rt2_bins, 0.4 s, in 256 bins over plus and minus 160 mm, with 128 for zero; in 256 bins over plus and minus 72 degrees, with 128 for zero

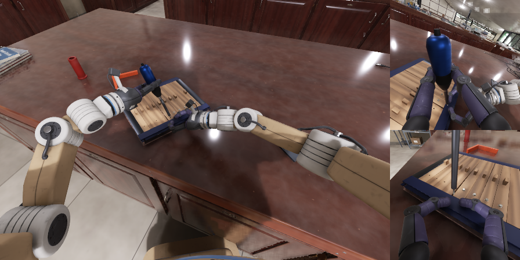R 583 12 31, 51 76 -41, 83 -56 0, 14, tips 0 -16 130, 0 15 131. L 602 41 193, 67 -73 -12, -65 -65 40, 14, tips 0 -9 150, 0 -39 157. Base. Head -8 50. Camera 106 -11 534, 63 -9 -77, -14 -99 0

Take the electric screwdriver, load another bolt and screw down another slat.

0 128 128 129 129 127 128 227 128 128 128 128 128 128 129 127 133 136 125 137 254 128 128 128 128 128 128 128 128 128 128 128
